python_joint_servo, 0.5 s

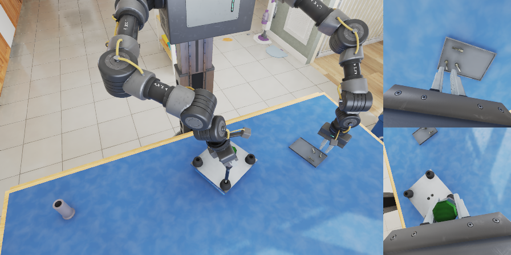R joints 80 23 -94 77 -60 7 55, 595 -96 252, 2 42 -91, 100 -4 0, 32. L joints 69 31 -116 52 -49 7 -128, 568 394 57, 1 -2 -100, -91 -41 0, 17. Torso joints 898. Base. Camera 981 -350 929, -63 18 -75, 31 95 -2
right.servo_j([1.389, 0.400, -1.634, 1.337, -1.043, 0.118, 0.965])
right.gripper.move(0.032)
left.servo_j([1.204, 0.538, -2.030, 0.906, -0.849, 0.128, -2.226])
left.gripper.move(0.017)
torso.move(0.898)
base.move(0.000, 0.000, 0.000)

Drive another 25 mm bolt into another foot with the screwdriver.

right.servo_j([1.373, 0.395, -1.641, 1.319, -1.029, 0.113, 0.947])
right.gripper.move(0.000)
left.servo_j([1.158, 0.477, -2.056, 0.777, -0.825, 0.175, -2.255])
